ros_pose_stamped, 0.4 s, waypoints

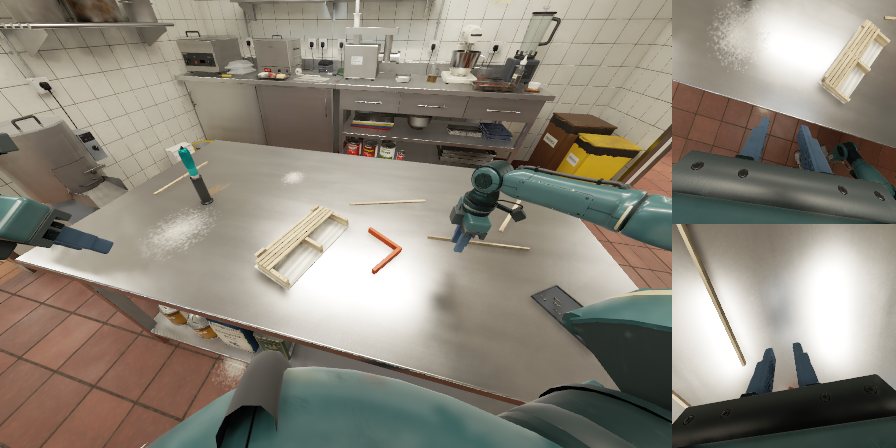R 433 -459 88, -1 0 -100, -89 45 1, 26. L 448 297 282, 39 -18 -91, -42 -91 0, 40. Base. Head -15 42. Camera 110 -22 545, 72 -19 -67, -26 -97 0
right_pose: {position: {x: 0.4329, y: -0.4586, z: 0.0877}, orientation: {x: 0.524, y: -0.851, z: -0.003, w: 0.003}}
right_gripper: {position: 0.0256}
left_pose: {position: {x: 0.4484, y: 0.2973, z: 0.2817}, orientation: {x: 0.954, y: -0.208, z: 0.212, w: 0.047}}
left_gripper: {position: 0.0401}
base: {forward: 0.0000, left: 0.0000, turn_left: 0.000}
head: {pan: -0.263, tilt: 0.735}

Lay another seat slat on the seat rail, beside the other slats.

right_pose: {position: {x: 0.5092, y: -0.5148, z: 0.0337}, orientation: {x: 0.532, y: -0.847, z: 0.002, w: 0.001}}
left_pose: {position: {x: 0.4486, y: 0.2973, z: 0.2816}, orientation: {x: 0.954, y: -0.208, z: 0.212, w: 0.047}}
head: {pan: -0.261, tilt: 0.735}
